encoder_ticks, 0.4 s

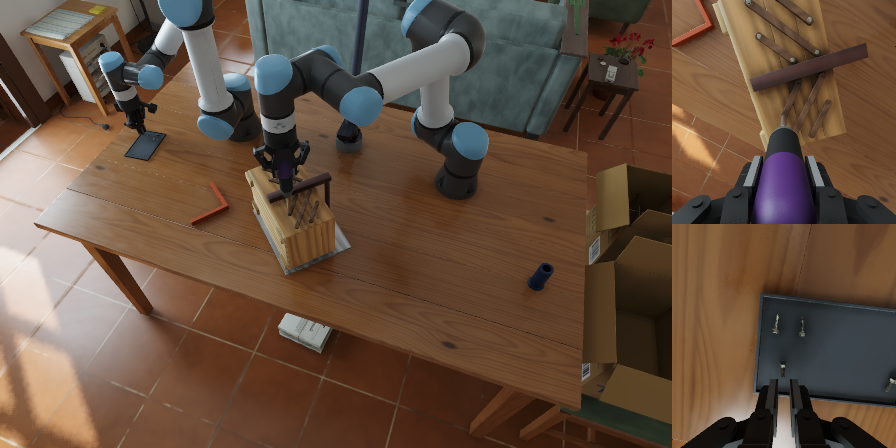R joints -84 0 140 141 90 -7, 227 -757 44, 0 0 -100, 98 21 0, 10. L joints 30 16 69 85 90 60, 519 -3 367, 0 0 -100, -50 87 0, 35. Camera 1204 375 1169, -57 -20 -80, -34 94 0
1088,2053,3644,3648,3071,1971,10,2394,2232,2828,3014,3076,2736,35

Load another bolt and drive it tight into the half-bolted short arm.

1087,2060,3653,3664,3071,1983,10,2394,2233,2827,3013,3076,2737,26
